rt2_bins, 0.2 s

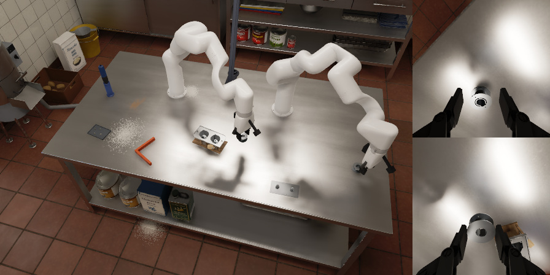R 404 164 880, 0 0 -100, 83 -56 0, 48. L 420 780 824, 0 0 -100, 78 -62 0, 62. Camera 1519 353 2156, -62 -22 -76, -28 96 -4

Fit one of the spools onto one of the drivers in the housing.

0 130 105 141 129 128 178 169 128 128 128 128 128 128 78
